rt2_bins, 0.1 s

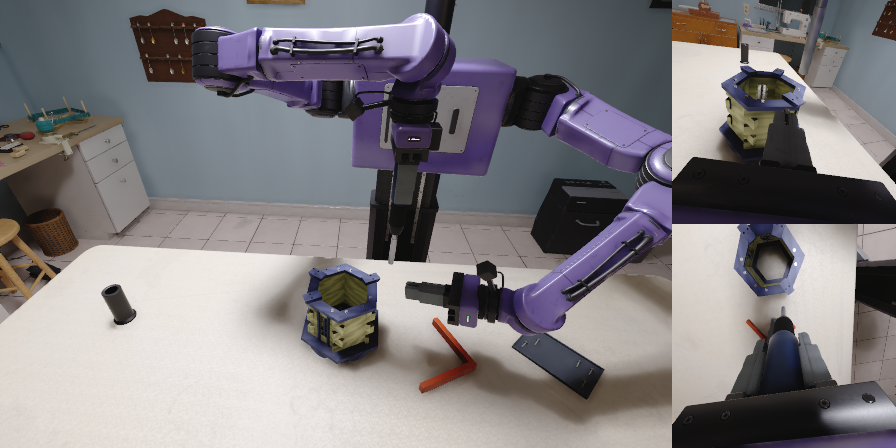R 387 -52 363, -1 1 -100, -100 -7 1, 34. L 412 -8 154, -25 -95 -18, -97 26 0, 2. Base. Camera 888 -95 620, -82 -12 -56, -15 99 1

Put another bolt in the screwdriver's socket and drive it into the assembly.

0 131 135 124 128 128 128 188 128 128 128 128 128 128 246 128 128 128
